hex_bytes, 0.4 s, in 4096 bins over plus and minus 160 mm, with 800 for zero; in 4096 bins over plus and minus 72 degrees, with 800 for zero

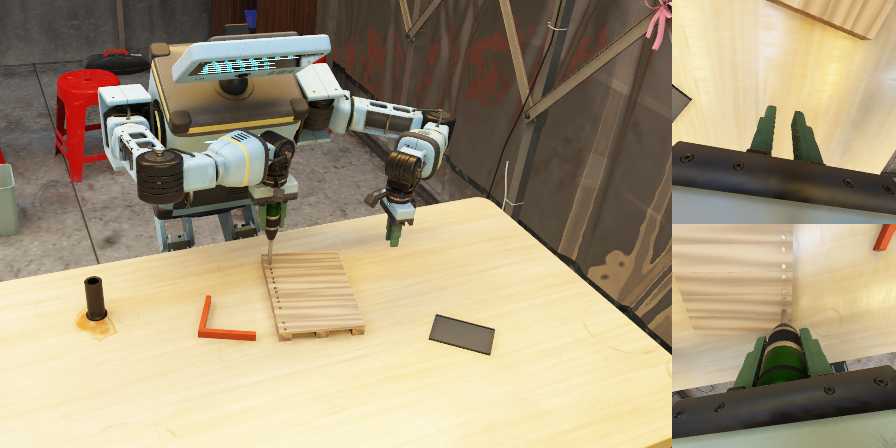R -75 996 1543, 0 100 -1, -91 0 -42, 37. L 232 1027 1561, 0 100 0, -30 0 95, 20. Base. Camera 1150, 5 54 84, 100 -9 0

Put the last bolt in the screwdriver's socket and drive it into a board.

8008BE7C88BC7F97FCFF4800800800800800800D1C800800800
